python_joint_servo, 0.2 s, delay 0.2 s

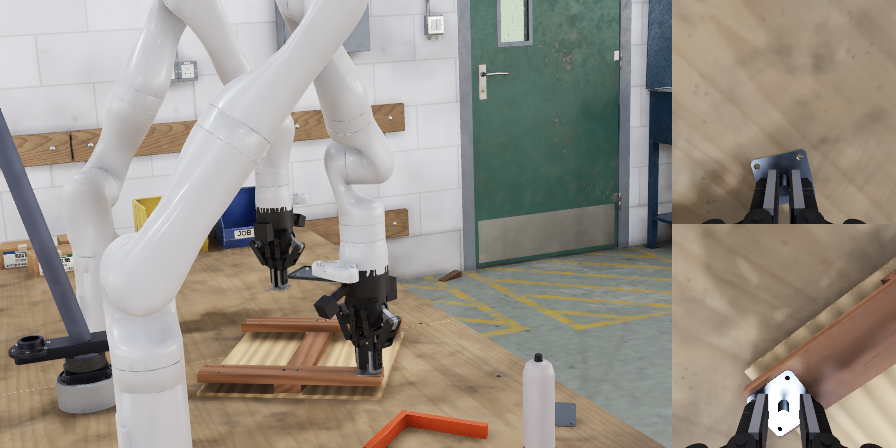R joints 0 38 -35 114 35 38 145, 421 -171 64, 0 0 -100, -38 92 0, 21. L joints 23 30 31 122 -28 34 -11, 418 331 76, 0 0 -100, 63 -77 0, 6. Camera -75 -1509 584, 31 93 -21, 94 -33 -5
right.servo_j([-0.006, 0.671, -0.607, 1.994, 0.618, 0.670, 2.529])
right.gripper.move(0.021)
left.servo_j([0.396, 0.532, 0.544, 2.137, -0.487, 0.594, -0.186])
left.gripper.move(0.006)

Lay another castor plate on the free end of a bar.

right.servo_j([-0.044, 0.628, -0.656, 1.972, 0.573, 0.735, 2.570])
left.servo_j([0.393, 0.475, 0.442, 2.161, -0.360, 0.578, 0.053])
left.gripper.move(0.000)
